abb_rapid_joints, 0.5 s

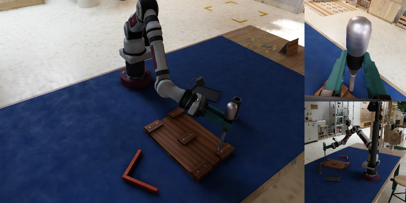R joints 17 49 89 91 59 20, 625 -3 198, 78 53 -33, 59 -80 12, 29. Camera 923 -510 741, -63 42 -65, 55 83 1
MoveAbsJ [16.9,48.7,89.1,91.3,58.6,20.1], vmax, fine, tool0;
g_MoveTo 29.0;

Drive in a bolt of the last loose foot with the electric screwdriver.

MoveAbsJ [14.9,50.4,87.3,90.7,58.7,27.9], vmax, fine, tool0;
g_MoveTo 0.0;
